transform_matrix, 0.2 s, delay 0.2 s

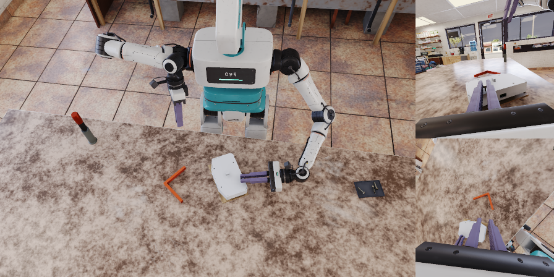R 337 -200 1089, 34 0 -94, -86 -39 -32, 21. L 456 74 838, 11 -99 -8, -99 -12 5, 11. Base. Camera 1091 85 2176, -53 -12 -84, -11 99 -7
right matrix: 0.368 -0.864 0.343 0.337 -0.921 -0.391 0.003 -0.200 0.132 -0.317 -0.939 1.089; gripper: 0.021
left matrix: 0.060 -0.992 0.113 0.456 -0.077 -0.117 -0.990 0.074 0.995 0.051 -0.083 0.838; gripper: 0.011
base: 0.000 0.000 0.000

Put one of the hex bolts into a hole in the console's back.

right matrix: 0.369 -0.865 0.341 0.337 -0.920 -0.392 0.002 -0.200 0.131 -0.315 -0.940 1.089
left matrix: 0.061 -0.992 0.113 0.456 -0.078 -0.117 -0.990 0.074 0.995 0.052 -0.085 0.836; gripper: 0.026
